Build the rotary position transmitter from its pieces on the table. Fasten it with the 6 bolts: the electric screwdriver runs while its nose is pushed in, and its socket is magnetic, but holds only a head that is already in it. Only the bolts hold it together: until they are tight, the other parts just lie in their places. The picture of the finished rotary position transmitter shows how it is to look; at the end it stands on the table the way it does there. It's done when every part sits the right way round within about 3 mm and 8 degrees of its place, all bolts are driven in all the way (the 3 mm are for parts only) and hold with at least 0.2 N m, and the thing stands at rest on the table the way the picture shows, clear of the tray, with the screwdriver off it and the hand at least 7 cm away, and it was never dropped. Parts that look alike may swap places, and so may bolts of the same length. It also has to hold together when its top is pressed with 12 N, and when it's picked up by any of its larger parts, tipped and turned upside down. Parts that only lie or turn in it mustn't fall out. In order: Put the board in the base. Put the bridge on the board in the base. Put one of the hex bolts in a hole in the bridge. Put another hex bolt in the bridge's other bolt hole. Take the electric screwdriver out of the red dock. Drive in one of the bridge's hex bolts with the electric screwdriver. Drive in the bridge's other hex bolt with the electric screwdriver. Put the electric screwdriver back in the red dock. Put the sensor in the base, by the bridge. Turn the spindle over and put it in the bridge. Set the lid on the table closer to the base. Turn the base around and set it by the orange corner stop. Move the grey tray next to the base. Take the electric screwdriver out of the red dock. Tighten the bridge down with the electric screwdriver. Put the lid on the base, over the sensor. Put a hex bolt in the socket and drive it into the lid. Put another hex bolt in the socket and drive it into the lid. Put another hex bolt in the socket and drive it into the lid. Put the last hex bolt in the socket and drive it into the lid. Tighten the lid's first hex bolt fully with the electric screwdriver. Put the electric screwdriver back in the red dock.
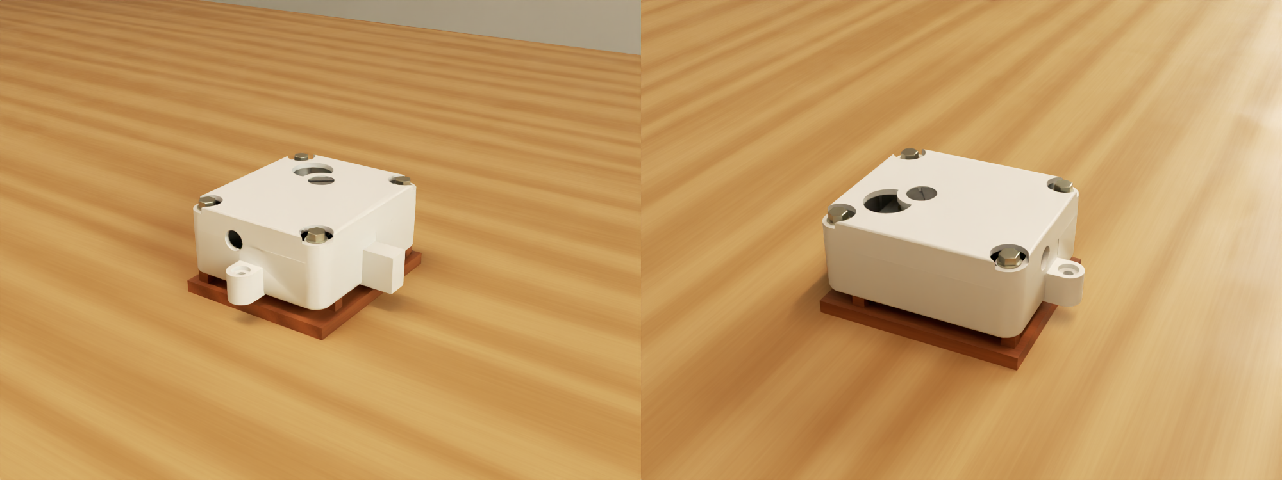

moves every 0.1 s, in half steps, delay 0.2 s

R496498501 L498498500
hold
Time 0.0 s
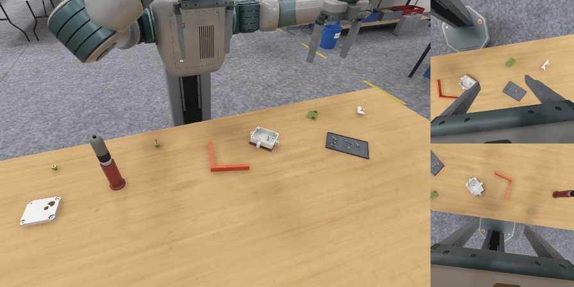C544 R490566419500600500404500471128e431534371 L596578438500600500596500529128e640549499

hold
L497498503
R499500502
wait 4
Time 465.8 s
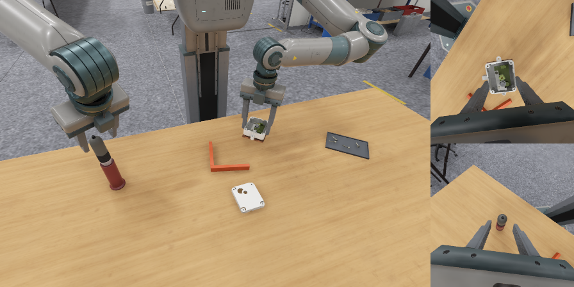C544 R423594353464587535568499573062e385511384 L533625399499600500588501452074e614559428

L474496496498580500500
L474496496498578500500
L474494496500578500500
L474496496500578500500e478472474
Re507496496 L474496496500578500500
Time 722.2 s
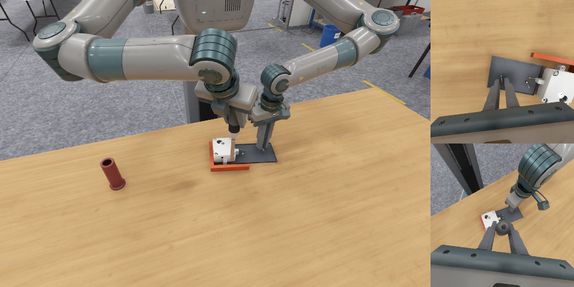C544 R511595371524586545588499453032e417545374 L541642395500600500407500463014e616552426

L500504502
L500504502
L500504502
L500504502
L500504502
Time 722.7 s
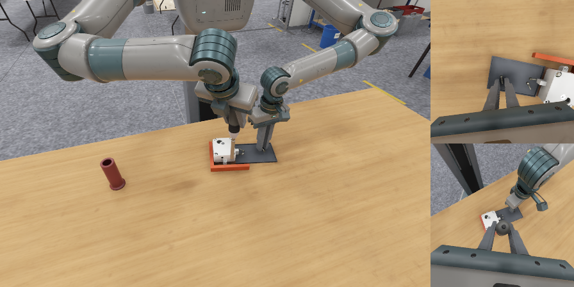C544 R511595371524586545588499453032e417545374 L541644395500600500407500463014e616553426

L500504502
L500498502
hold
hold
hold
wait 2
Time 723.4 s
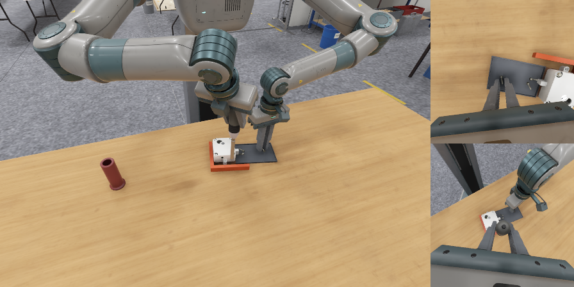C544 R511595371524586545588499453032e417545374 L541645395500600500407500463014e616553426

L500498502500500500486
hold
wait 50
L500490502
L500470502
L497450497495504503500
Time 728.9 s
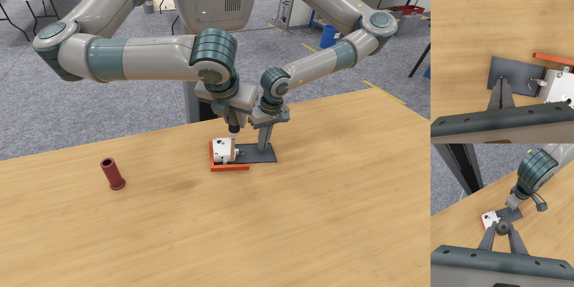C544 R511595371524586545588499453032e417545374 L541645395500600500407500463003e616553426

L493432489485510508500
L489430480470518513500
L485438473455528519500
L483450469443534521500
L480458468437538521500
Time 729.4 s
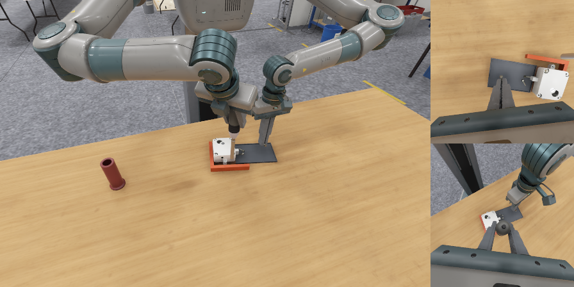C544 R511595371524586545588499453032e417545374 L540636393497600495406496466003e620548427

L478462468434538517500
L478466466431536514500
L475468465431534512500
L475468463429532511500
R502490501 L476470460426528507500
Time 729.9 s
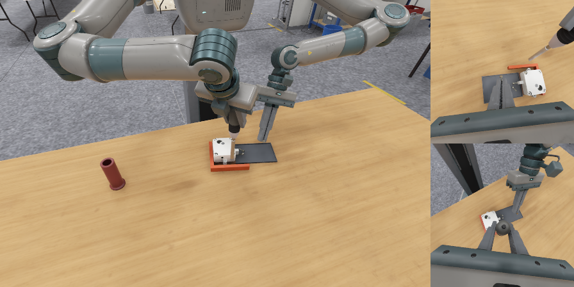C544 R511595371524586545588499453032e417545374 L536626385477586455403474500003e631551438

R507474503 L476472460425526505500
R517456504 L478476460425522503500
R530440505 L476476460424520501500
R542430505 L478482460426514499500
R554426504 L476488460432510497500
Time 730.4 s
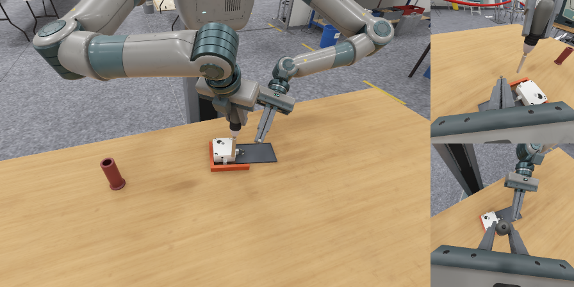C544 R512593371524586545588499453032e418544373 L531621377462556427408477531003e636566453

R558432503 L480500466446506498500
R559440505 L483514473465504498500
R551458507 L490520484479502499500
R540482505
R528506504 L498508499
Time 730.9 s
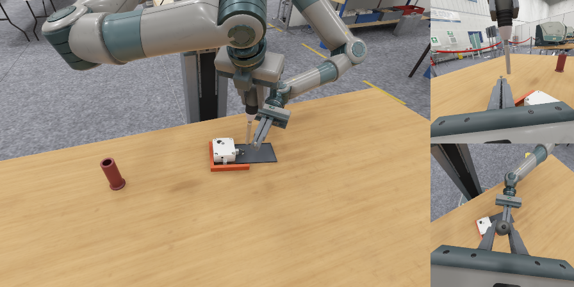C544 R523578372524586545588500453032e428537370 L526618368454516413411497546003e629586466

R513518503
R502520501
hold
hold
R499498502
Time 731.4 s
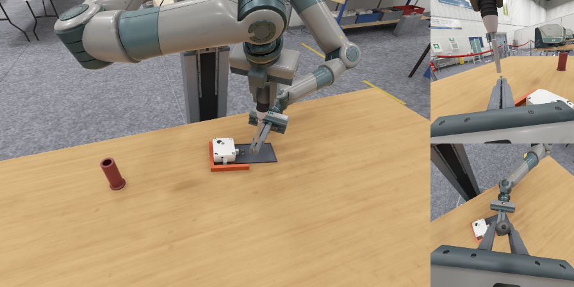C544 R529578372524586545588500453032e434536369 L526621367454513412412500547003e627589468

hold
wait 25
R498498500
R493502496
R490506492
R490508492500500502500
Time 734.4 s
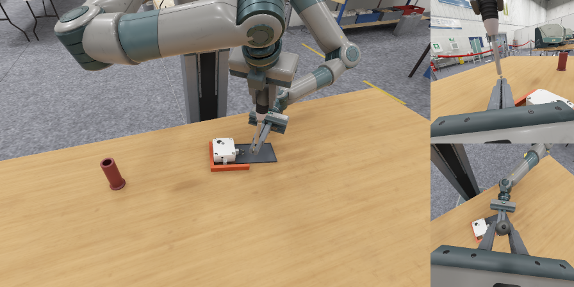C544 R529579372524586545588499453032e433537369 L526621367454513412412500547003e627589468

R495508495
R498506499 L499496502
R500504502498500500500
R499504502
R499504502
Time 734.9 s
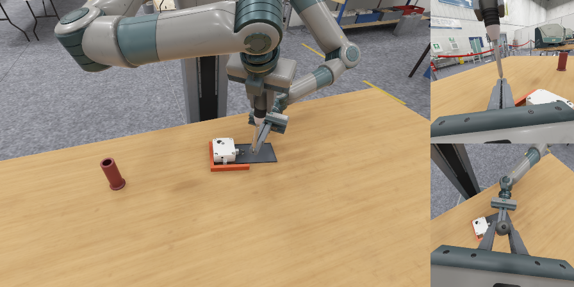C544 R527581370523586545588500453032e433538369 L526621367454513412412500547003e627589468

R499506502
R499508502
R499510502
R499510502
R499510502
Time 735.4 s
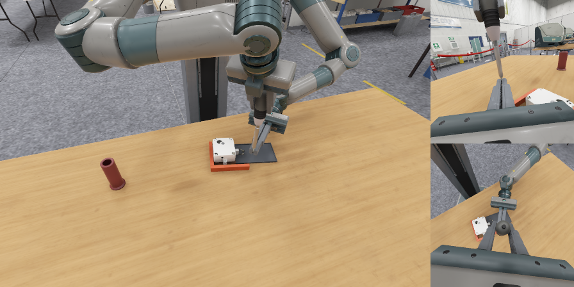C544 R527582370523586545588500453032e433538369 L526621367454514412412500547003e627589468

hold
R499508502
hold
hold
hold
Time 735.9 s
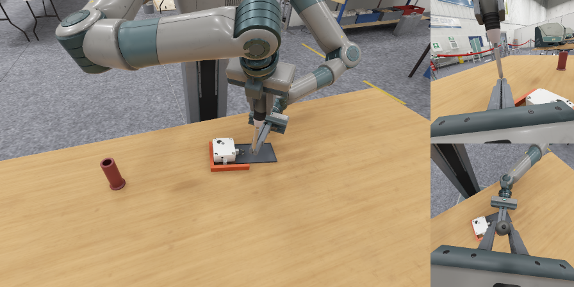C544 R527584370523586545588500453032e433539370 L526621367454514412412500547003e627589468

hold
hold
hold
hold
hold
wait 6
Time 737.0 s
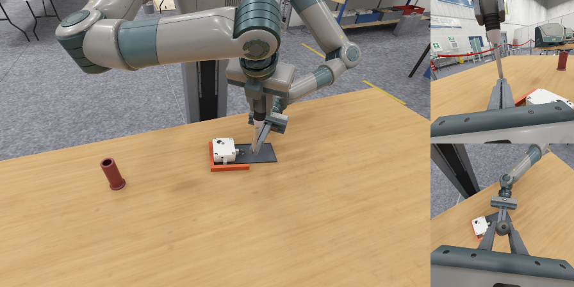C544 R527584370523586545588500453032e433539370 L526621367454514412412500547003e627589468

hold
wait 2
L500496502498500500522
R499496502
R500488502
R500482502
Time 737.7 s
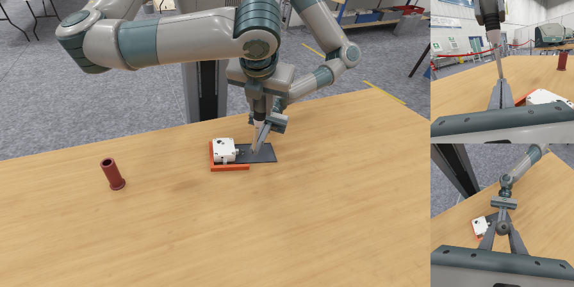C544 R527584370523587544588500453032e433539370 L526621367454513412412500547013e627589468

L501500506
L509496521
L517494537503500503540
L524494548511498514540
L524494548521498528540
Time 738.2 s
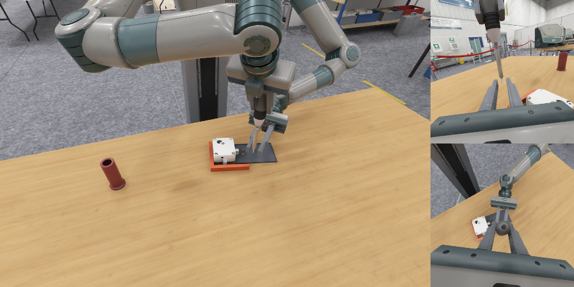C544 R527583370523587544588500453032e433538369 L526620368454513412412500547024e628589469

L517496537533496544540
L510498526544494556534
L506500517549492560500e515490513
L503500514551490560500
L503502512551488560500
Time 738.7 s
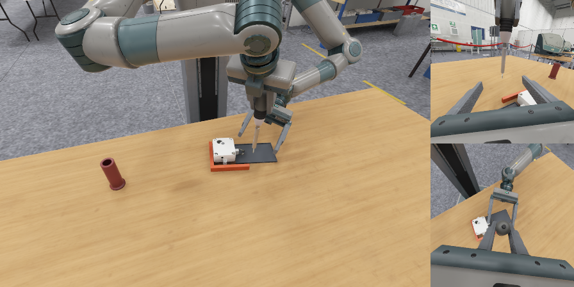C544 R528582370523587544588500453032e433538369 L530620376453517414413478544113e633588477

L502502510551488560500
L502502510553486560500
L502502508552486558500
L502502508554484557500
L502504508554482555500
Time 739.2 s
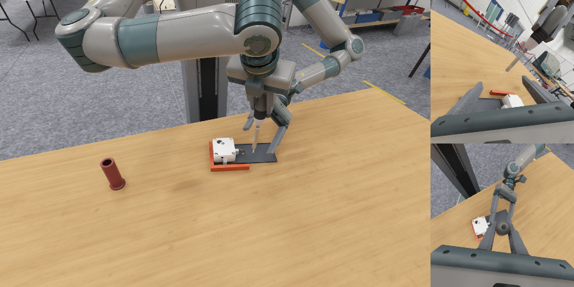C544 R528583370523587544588500453032e433538369 L531621378449528419435426516112e635586479

L502504510554480555500
L502502510554480555500
L502504510555478553500
L500502508555478553500
L500502508557476550500
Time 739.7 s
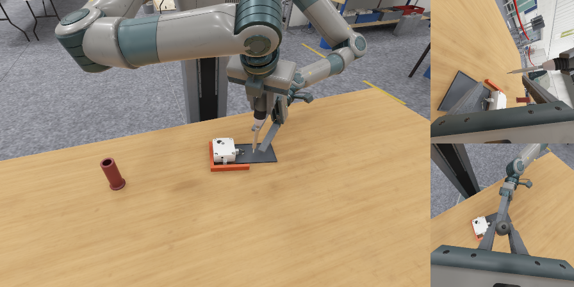C544 R528583370523587544588500453032e433538369 L532622380446537425471408475112e637584479

L500504510557476550500
L500504510556474548500
L500504510558472548500
L500504508558472546500
L500504508558470546500
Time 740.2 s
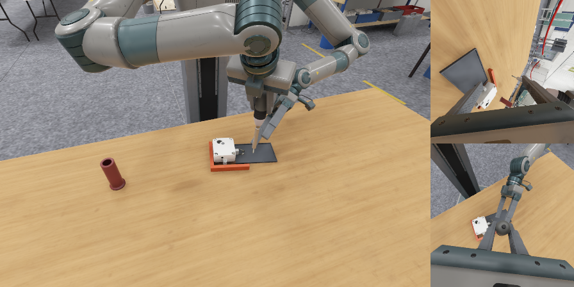C544 R528583370523587544588500453032e433538369 L532623381442546432513423437112e638582478

L500504508558470544500e501490485
L500504508559468544500
L500502508559468542500
L500504508561466541500
L500506510561466539500
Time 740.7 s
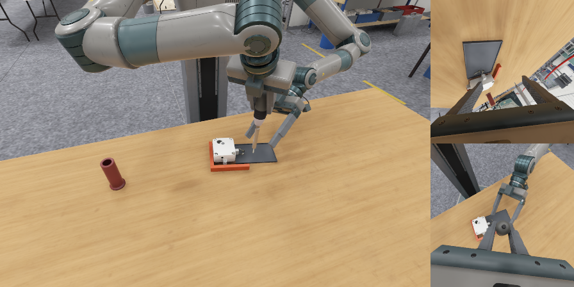C544 R528583370523587544588500453032e433538369 L533624383440553440546461420112e639581477

L498506511561466539500
L500504510562464537500
L500502508562464537500
L500502508562462535500
L500504508561462533500
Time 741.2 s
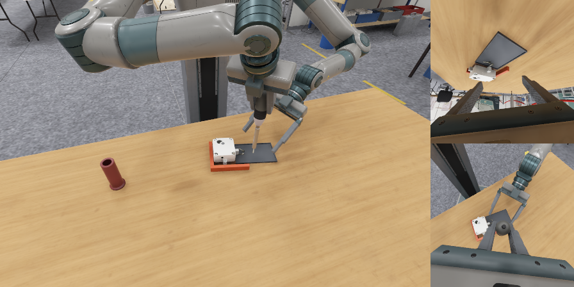C544 R528583370523587544588500453032e433538369 L533625384436559451571519432112e638581476

L500504508563462531500
L500504508563462531500
L500504508564460528500
R497494503 L500504508564460526500
R492482510500500502500 L501504506563460524500e490502482
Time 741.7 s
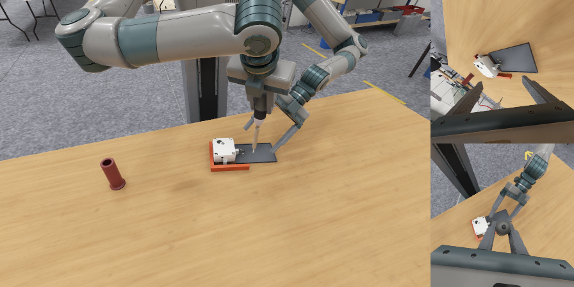C544 R528583370523587544588500453032e433538369 L533626386434564461574560472112e636583474

R482470521503500503500 L499504506563460524500
R468470538506500509500 L499506506565458522500
R454480556509500514500 L500506508565458522500
R442496569510500518500 L500506508566458519500
R437508572511500520500 L501506506566458518500
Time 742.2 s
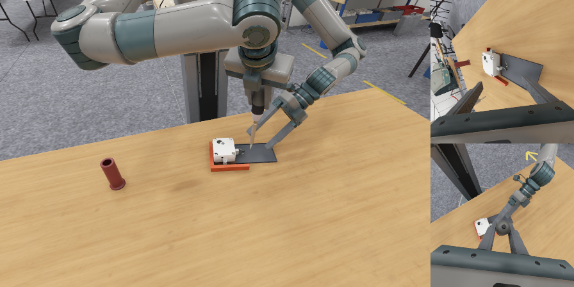C544 R525579373521587545588503453032e431536369 L534628387431567472562574526112e633585472

R437516574511500522500 L501506506565456516500
R443524571513500522500 L501504504565456514500
R449534563511500520500 L501506506565456514500
R457544553510498516500 L499506506566456511500
R469550536 L500508508566456509500
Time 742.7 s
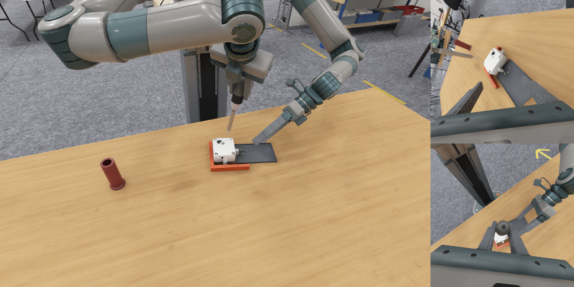C544 R513581387509585552587519454032e425537370 L534629388429569483536556575112e631586469

R482554521503500505500 L499510506566458509500
R492548508 L501514506559462507500e489498480
R499538502 L501518506550468505500
R500524502 L501512504531478503500
R500510502
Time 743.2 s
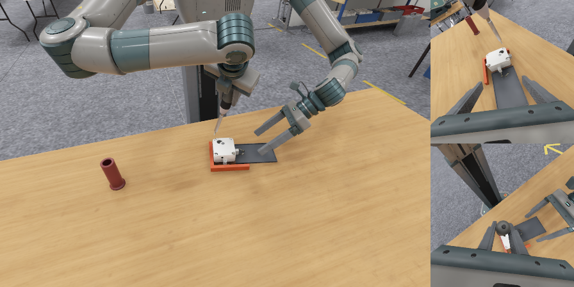C544 R507592395503583556585527455032e422543372 L534632389428569494505514599112e628586465

hold
hold
hold
hold
hold
